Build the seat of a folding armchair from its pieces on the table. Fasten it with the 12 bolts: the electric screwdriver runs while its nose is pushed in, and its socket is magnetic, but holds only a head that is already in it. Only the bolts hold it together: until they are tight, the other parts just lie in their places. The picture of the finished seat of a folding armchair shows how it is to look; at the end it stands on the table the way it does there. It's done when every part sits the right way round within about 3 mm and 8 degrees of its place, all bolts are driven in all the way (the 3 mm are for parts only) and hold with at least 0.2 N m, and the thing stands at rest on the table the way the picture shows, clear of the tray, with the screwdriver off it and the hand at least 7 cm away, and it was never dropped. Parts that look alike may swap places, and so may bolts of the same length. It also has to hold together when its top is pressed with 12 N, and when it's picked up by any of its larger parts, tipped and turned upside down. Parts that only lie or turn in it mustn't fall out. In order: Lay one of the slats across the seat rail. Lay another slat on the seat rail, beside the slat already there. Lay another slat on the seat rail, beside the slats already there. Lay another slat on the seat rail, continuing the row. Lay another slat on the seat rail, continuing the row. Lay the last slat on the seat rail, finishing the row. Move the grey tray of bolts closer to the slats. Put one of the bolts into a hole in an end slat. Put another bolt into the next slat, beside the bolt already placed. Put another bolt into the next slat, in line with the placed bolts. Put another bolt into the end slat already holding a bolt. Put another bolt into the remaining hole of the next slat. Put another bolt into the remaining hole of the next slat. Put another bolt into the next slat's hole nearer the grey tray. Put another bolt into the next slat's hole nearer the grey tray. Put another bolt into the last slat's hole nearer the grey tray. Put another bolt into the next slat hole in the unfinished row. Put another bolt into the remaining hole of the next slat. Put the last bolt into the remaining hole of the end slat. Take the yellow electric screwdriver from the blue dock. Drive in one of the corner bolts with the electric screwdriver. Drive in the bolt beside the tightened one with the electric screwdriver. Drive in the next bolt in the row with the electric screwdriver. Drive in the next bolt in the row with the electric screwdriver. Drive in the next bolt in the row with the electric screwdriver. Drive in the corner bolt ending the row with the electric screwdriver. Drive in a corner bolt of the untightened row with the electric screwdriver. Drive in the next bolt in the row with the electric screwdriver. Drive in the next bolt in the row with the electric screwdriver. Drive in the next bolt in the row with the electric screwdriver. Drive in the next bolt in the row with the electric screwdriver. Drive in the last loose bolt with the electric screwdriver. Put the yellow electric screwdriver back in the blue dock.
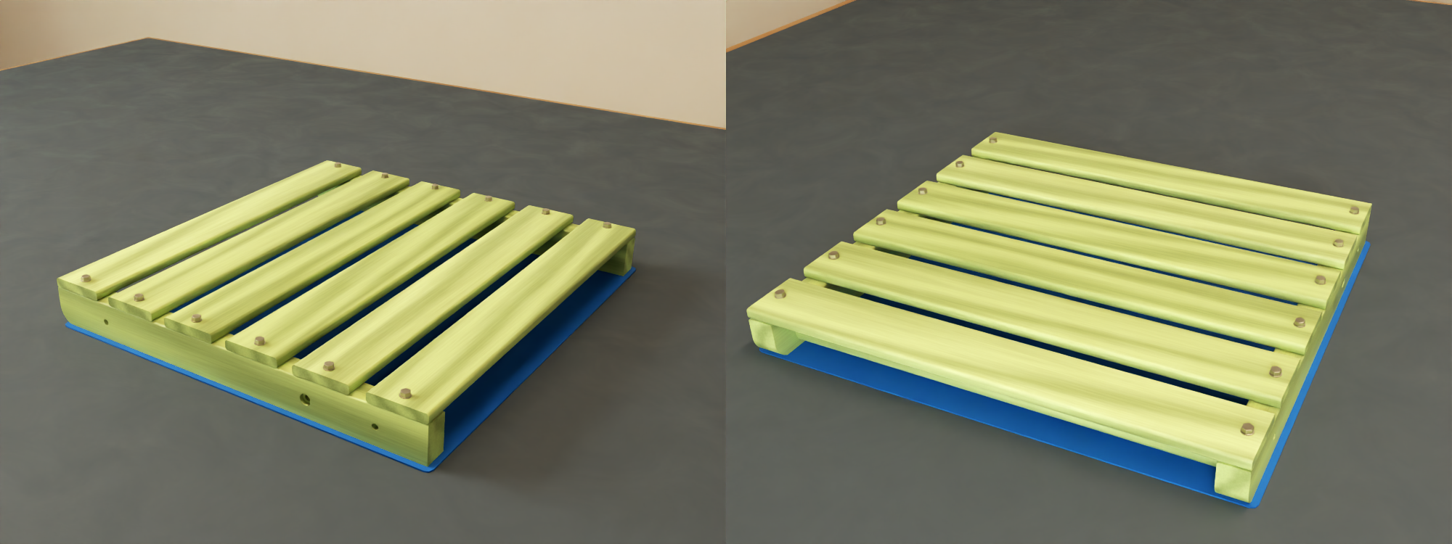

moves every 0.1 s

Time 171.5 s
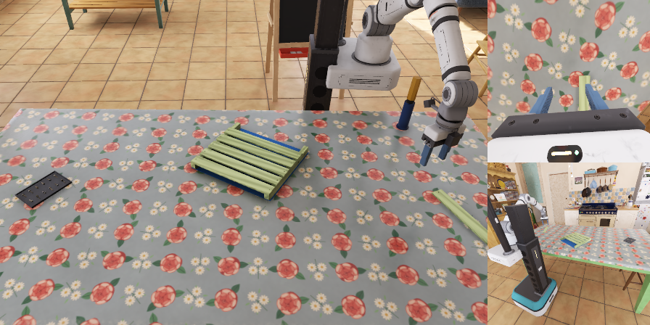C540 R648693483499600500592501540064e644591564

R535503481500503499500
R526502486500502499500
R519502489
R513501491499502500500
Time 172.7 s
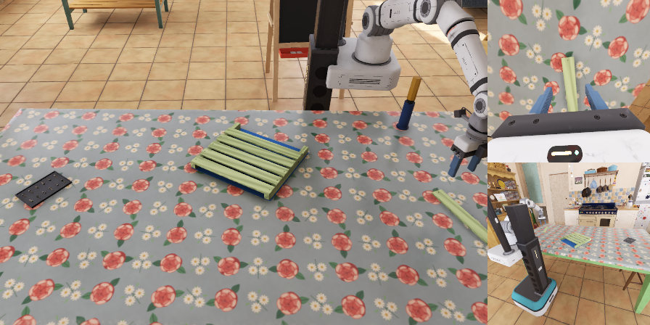C540 R664696474499600500594501535064e652602559

hold
hold
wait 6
R500500500
R500504498
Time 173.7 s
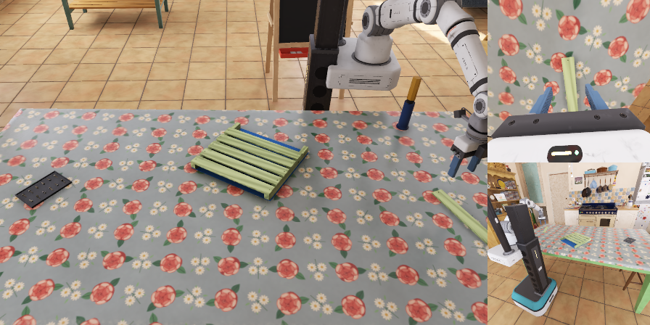C540 R664696474499600500594501535064e652602559

R501510496500500500494
R502521495
R504530494500499500488
R504537495
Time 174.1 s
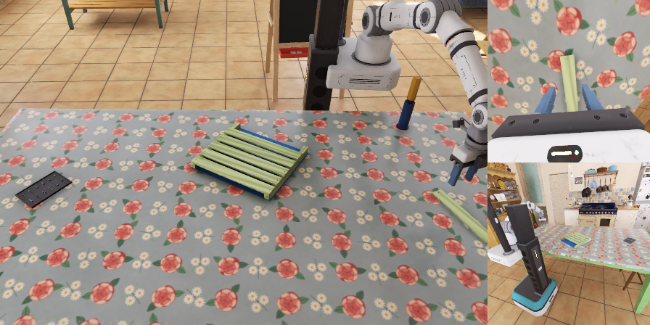C540 R665705472499600500593501536052e652609556

R502541496500499500500
R501540498500499500500
R500536499
R500527500
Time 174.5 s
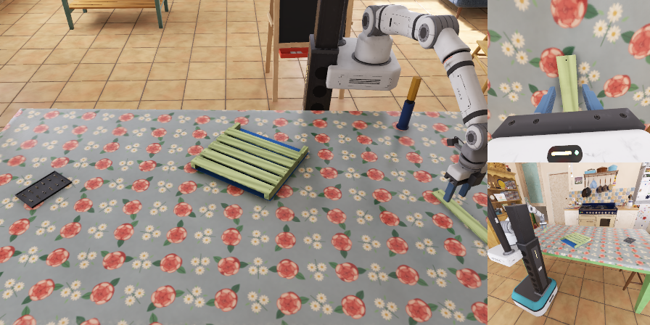C540 R665719471499600500593501537052e653619553

R500519500
R500510500
hold
hold
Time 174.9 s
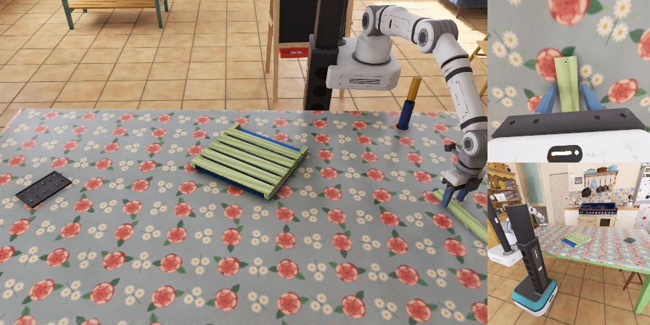C540 R665725471499600500593501537052e653623552

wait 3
R500500500
hold
hold
R500502499
R500504498
R499505499
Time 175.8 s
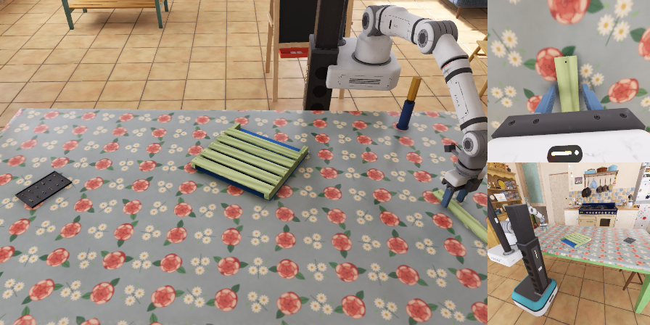C540 R665725471499600500593501537052e653624552

R499504499
R500503500
R501503500
R501503500
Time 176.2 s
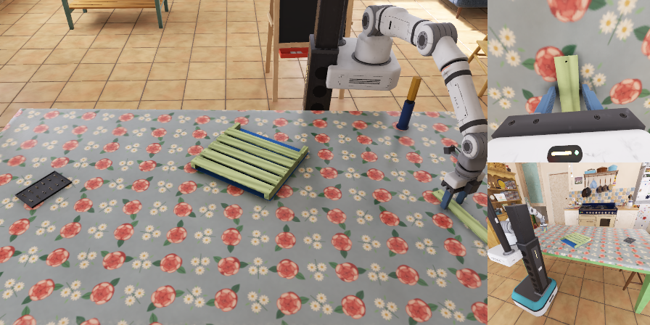C540 R665727470499600500593501537052e653625552

R500503500
R500503500
R500500500
hold
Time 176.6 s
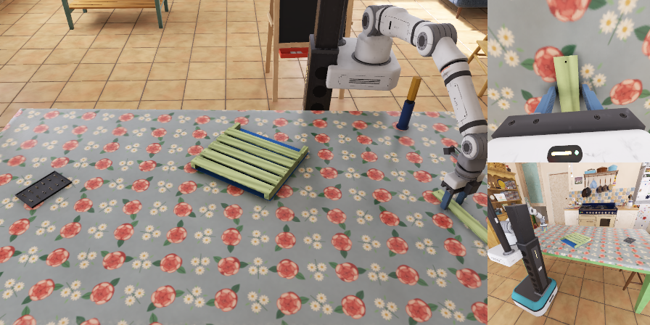C540 R665727470499600500593501537052e653625552

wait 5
R500499500
R500499500500500500472
hold
hold
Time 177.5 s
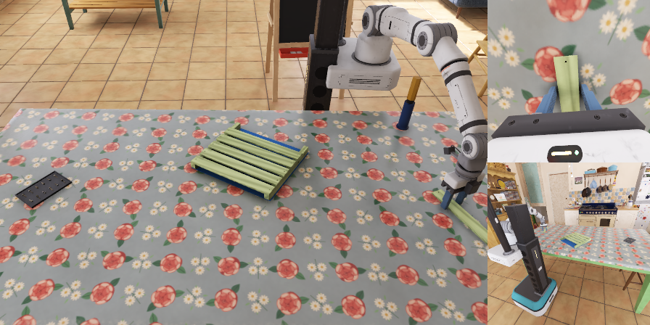C540 R665727470499600500593501537044e653625552

hold
hold
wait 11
R500497500
R499491501
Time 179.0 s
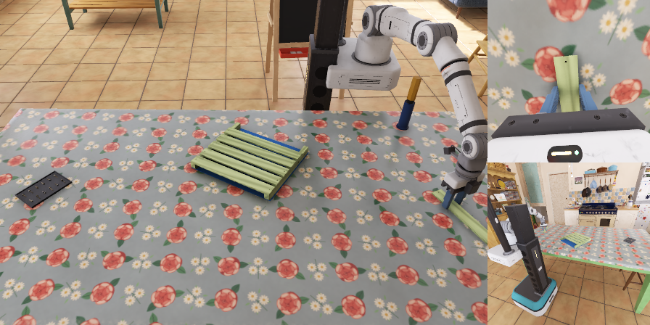C540 R665727470499600500593501537039e653625552

R494483503500503500500
R482476511500509500500
R469474518500516500500
R460478524500521500500
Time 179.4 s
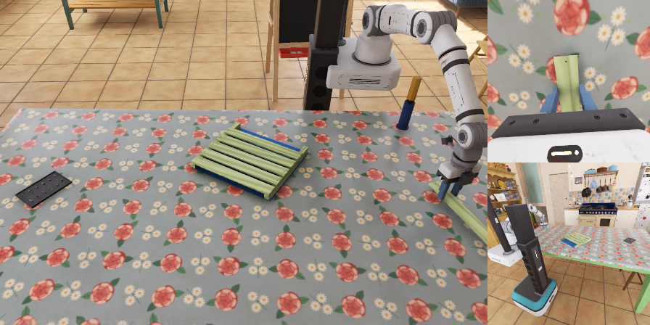C540 R661720473499600500596501529039e650614554

R457483527500524500500
R455487527500526500500
R453489528501527500500
R453492528501528500500
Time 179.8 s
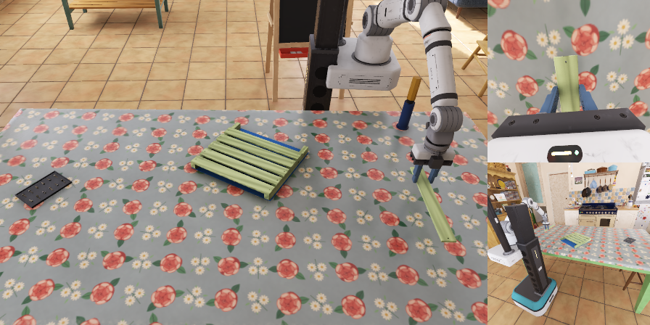C540 R643713483500600499600500495039e640599560

R454494529501529500500
R454495528500530500500
R454495528500530500500
R454495527500531500500
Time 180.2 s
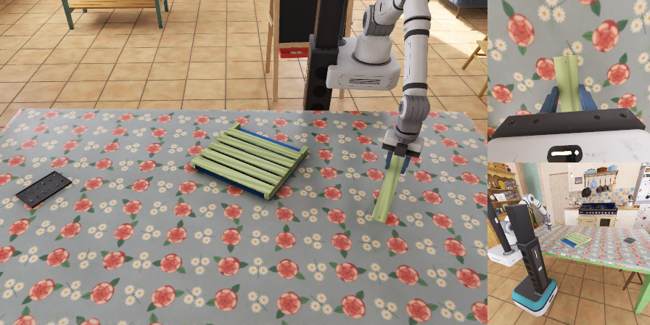C540 R624711494500600500590500455039e629591565

R454495528500531500500
R454495528500531500500
R454495529501531500500
R454495528501532501500
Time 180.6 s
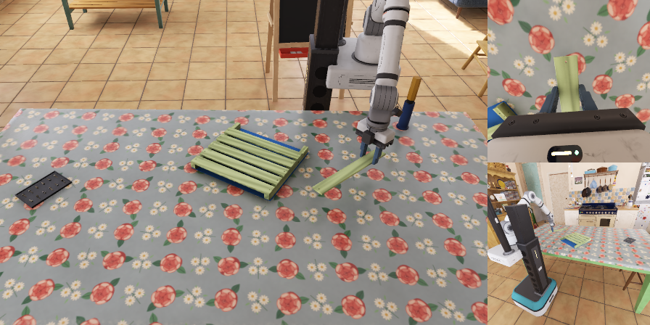C540 R603709507501600500557499418039e619585571

R453497528501532501500
R453498528500531500500
R452499528500530500500
R452500529500529500500
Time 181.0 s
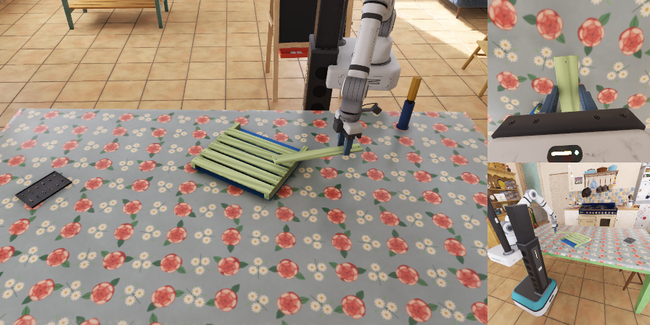C540 R584708518501600500517500401039e608582577

R452500529500529501500
R452501529500528501500
R452503528500527500500
R454505527500524500500
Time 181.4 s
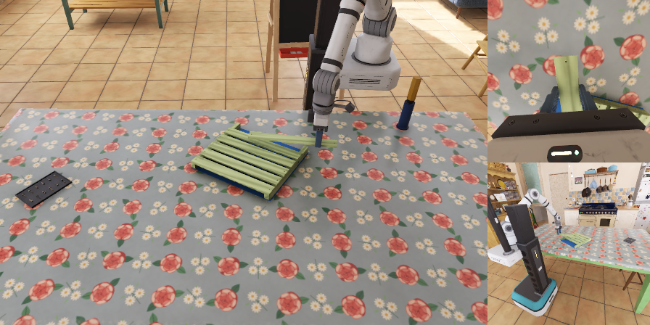C540 R564709529501600499477499403039e597581583

R458506525501522500500
R466506521501517501500
R473507517500513501500
R481506512500509501500
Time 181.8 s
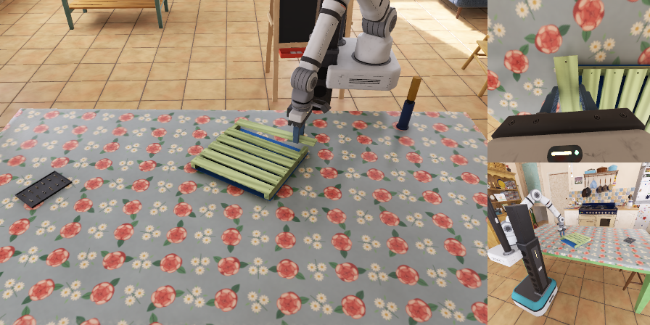C540 R549712538501600499453500412039e588584587

R486506509500507500500
R491506505
R494507504
R497506502500500501500
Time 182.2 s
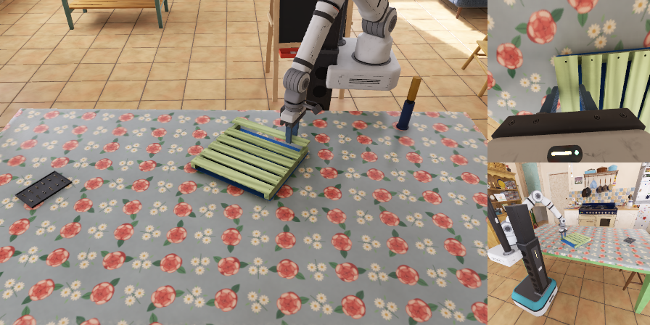C540 R544714541501600499448500415039e585586588

R498504501
R499503500
hold
R501502500
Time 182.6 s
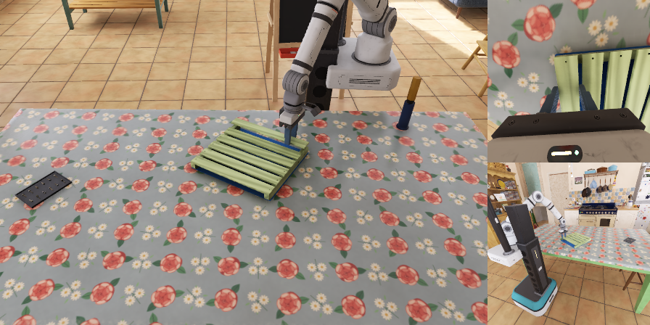C540 R544716541500600499448499415039e584587587

hold
R501501500
hold
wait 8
R500501501
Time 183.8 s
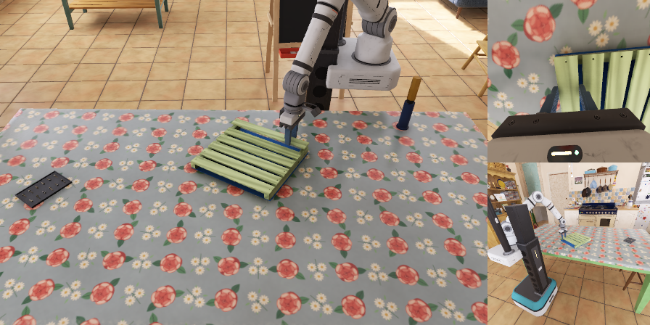C540 R544716541500600499448499415039e584587587

R500503501
R500505501
R500506501
R500506501
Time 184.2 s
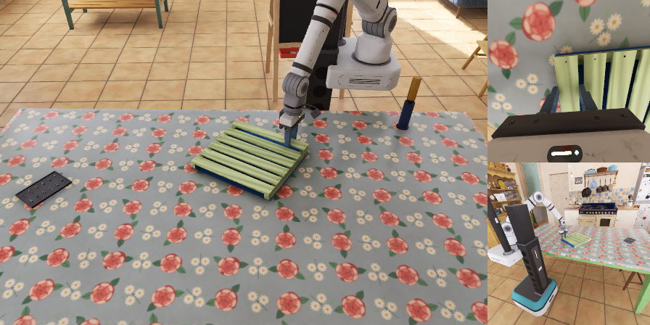C540 R544718541500600499448499415039e584588587

R500505501
R500503500
hold
R500501500
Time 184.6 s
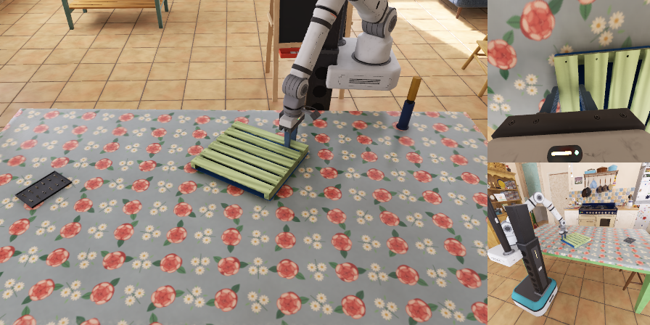C540 R544720541500600499448499415039e583589586

R500502500
R500503500
R500500500500500500500
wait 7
R499501500
R500501500500501500500
R500501501
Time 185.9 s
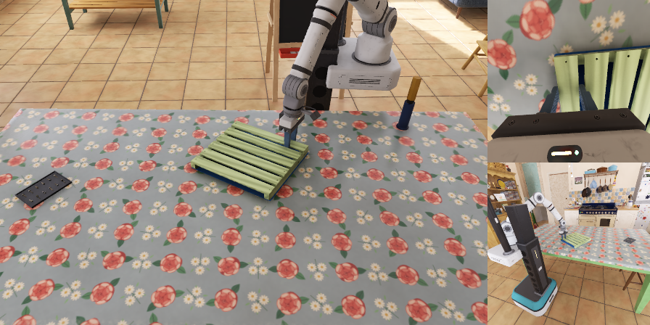C540 R544720541500600500447500415039e583589586

R501502500
hold
R500502499
R499502499500499500500
hold
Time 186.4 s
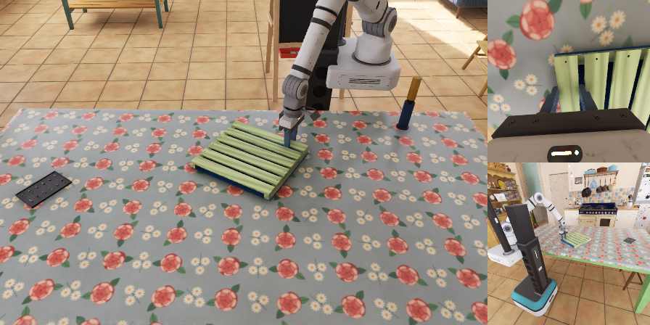C540 R544720541500600500447500415039e583590586

R499502500
hold
R500502500499500500500
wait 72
R500502500500500500514
hold
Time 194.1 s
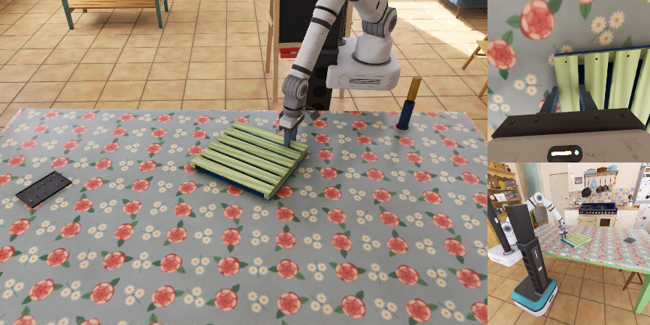C540 R544720541500600499447500415039e583589586

R498502501
R494501504
R488499505499500500493
R483498505
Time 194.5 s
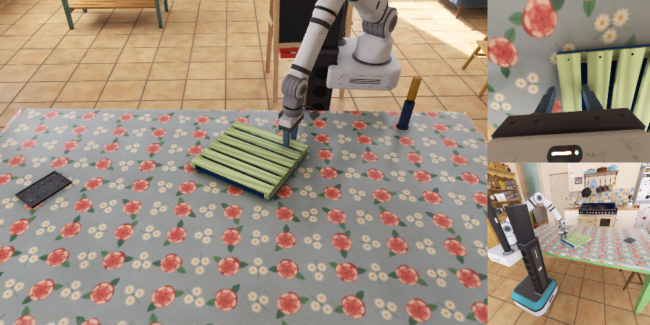C540 R543720543501600500448500415049e582590587

R484496506500501501500
R490495507
R493491505
R495486504
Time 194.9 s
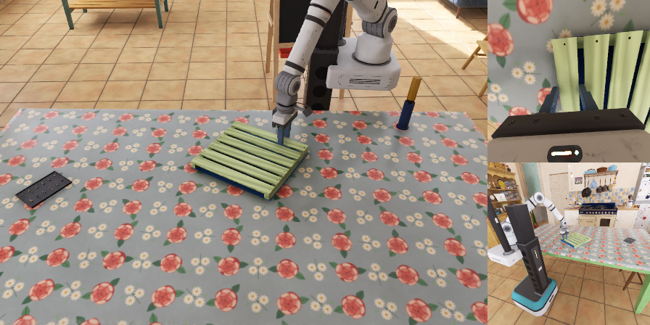C540 R538718545500600500447500415041e580589589

R497479501
R500473500
R500473500
R500479501
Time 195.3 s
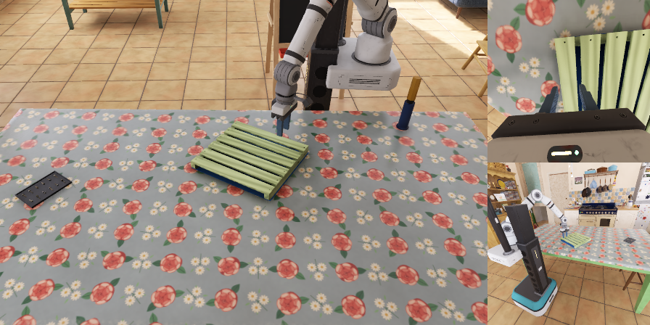C540 R537708546500600500447500415041e583583592

R500487500
hold
hold
hold
hold
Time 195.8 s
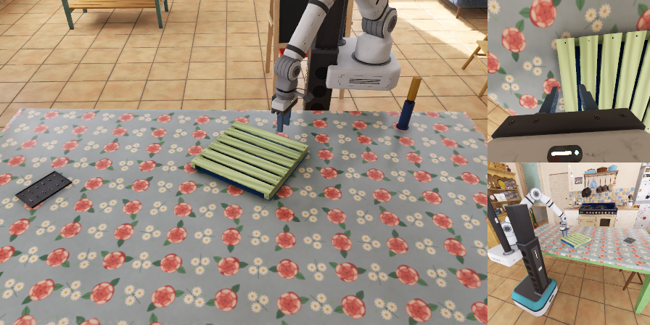C540 R537705546500600500447500415041e584581594

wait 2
B498500500
B495500500
B493500500
B491500500
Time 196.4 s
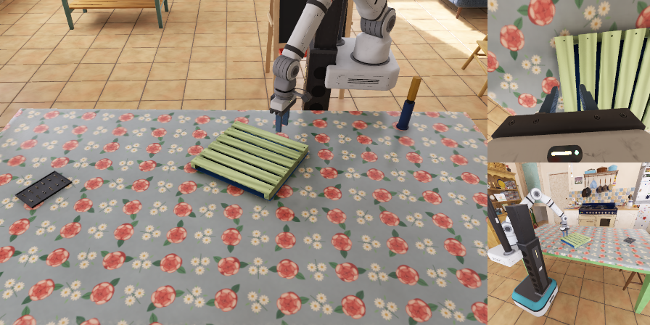C540 R535705546500600500447500415041e582581594

B488500501
B486500501
R500500500 B484500501
B482500502
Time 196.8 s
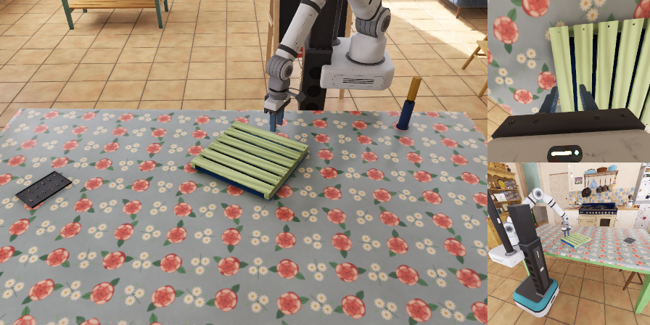C540 R530705546500600500447500415041e577581594

R501499499 B479500502
B477500502
R501500499 B475500503
B473500503
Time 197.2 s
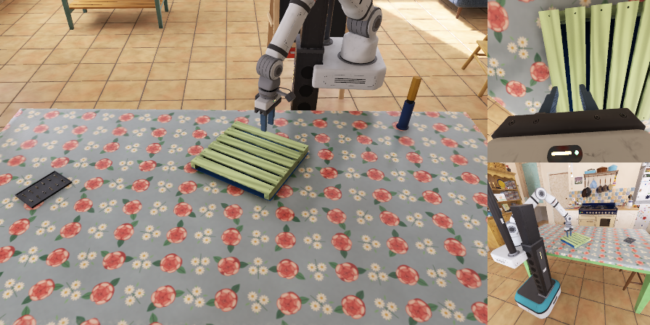C540 R521705547500600500447500415041e568581595

R501500499500499500500 B471500504
B469500504
B468499504
R501500500 B466499504
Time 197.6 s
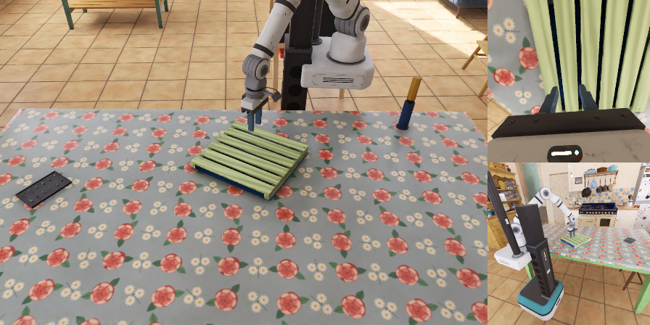C540 R510705547500600500448500414041e556581596

B463499503
R500500500 B461499502
R499500500 B460499501
R499499500500501500500 B459498501
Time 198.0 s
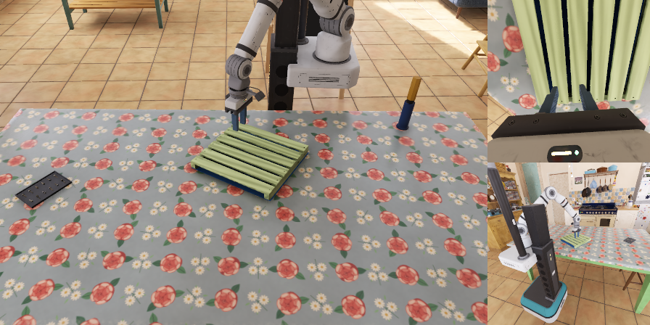C540 R497705548500600500449500414041e542581597

B457498500
R499500501 B455498499
R498500501 B454498497
R498500501 B453498497
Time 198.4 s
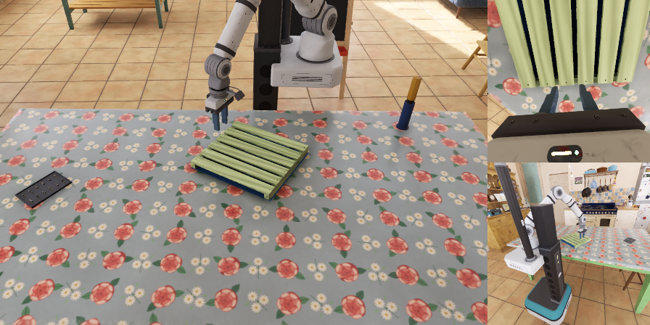C540 R478705549500600500450500414041e524582598

R499500501 B452498496
R499500501 B451498496
R500500501500501500500 B450498496
B449498496
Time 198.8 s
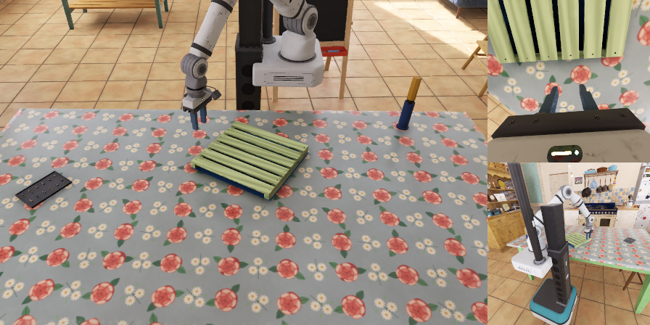C540 R459705550500600500450500413041e505582599

R500500500 B448498495
R499500500 B447498494
R499499501 B446499494
B446499494
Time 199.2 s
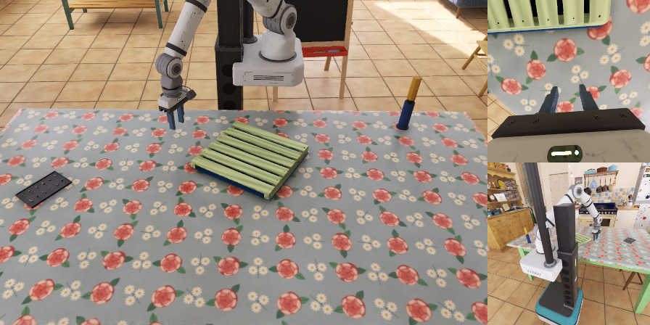C540 R438705550500600500450500413041e483582600

B446499494
B446499495
R501500500 B445499496
B445499496
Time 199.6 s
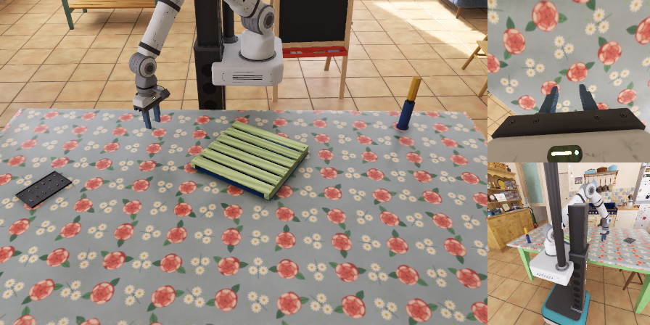C540 R416705551500600500450500413041e462582601

B445499496
B445500495
R501500500 B445500496
B445500496
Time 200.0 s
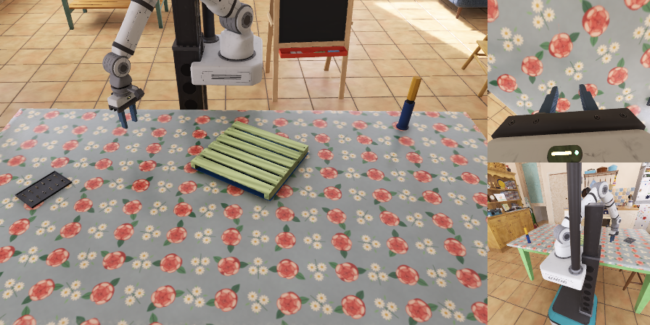C540 R397705552500600500451500413041e440582602

R501500500 B445500497
B446500497
R502500500 B447500498
B447500498
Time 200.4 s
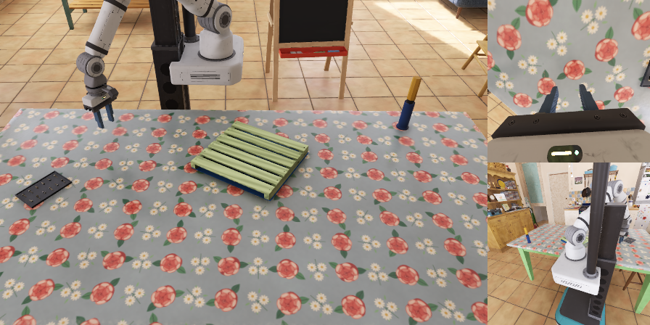C540 R376705553500600500451500413041e418581603

R502499499500499500500 B448500499
B449500499
B450500499
B450500499
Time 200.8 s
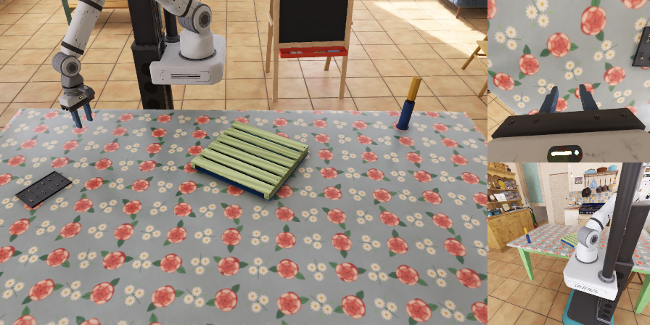C540 R353705553500600500452500412041e398581603

B451500499
B453500499
B455500499
B456500499
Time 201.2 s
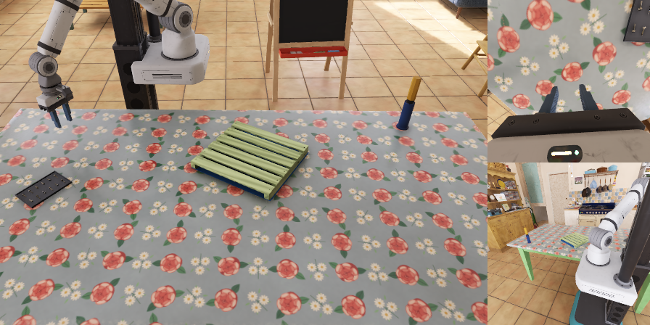C540 R335705553501600500452500412041e379581604

B457500499
R501500499 B458500500
B460500500
B462500499
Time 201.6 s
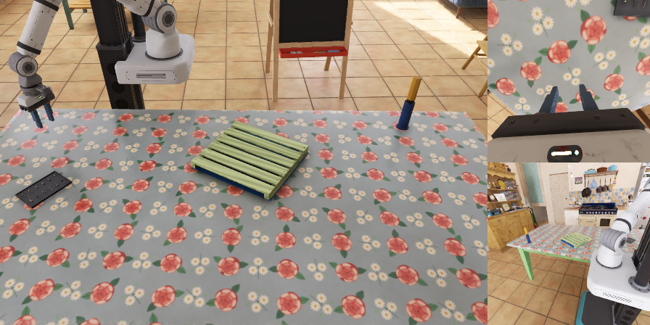C540 R318705553501600500453500412041e362581604

R500500500 B463500499
B465500499
B467500500
B469500499
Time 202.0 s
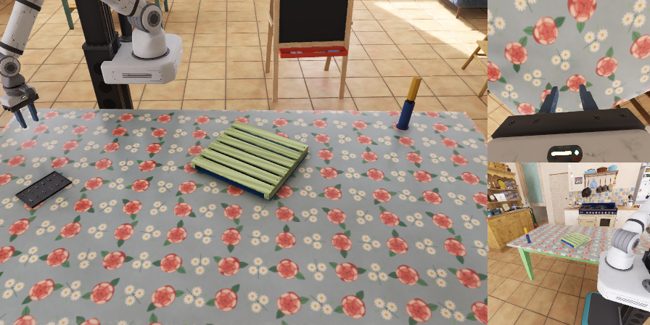C540 R304705553501600500453500412041e348582604

B471499499
B473499499
B475499498
R500499501 B477499498
